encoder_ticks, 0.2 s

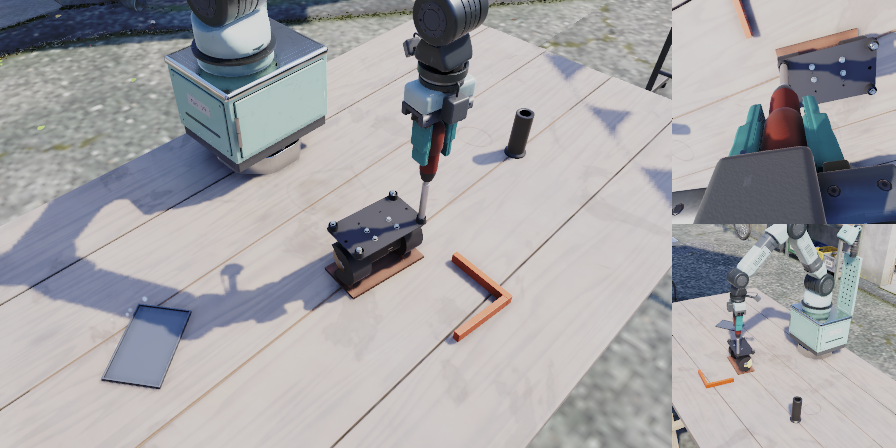R joints -6 30 -5 105 3 46 12, 471 -10 258, 1 0 -100, -21 -98 0, 35. Camera 879 -612 814, -51 49 -71, 70 71 -1
1975,2384,1990,3239,2087,2568,2179,35

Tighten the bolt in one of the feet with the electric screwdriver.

1975,2388,1990,3242,2087,2562,2181,0
